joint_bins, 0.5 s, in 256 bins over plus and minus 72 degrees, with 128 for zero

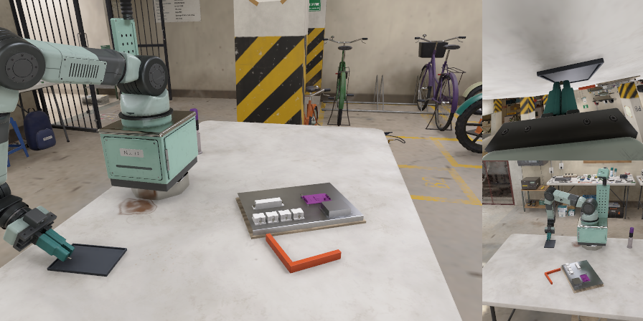R joints 101 72 -21 102 -107 -76 1, -22 -419 793, 81 1 -58, -2 100 0, 6. Camera 550 -932 1271, -25 89 -37, 97 26 -2

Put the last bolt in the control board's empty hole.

107 111 130 152 138 147 124 31
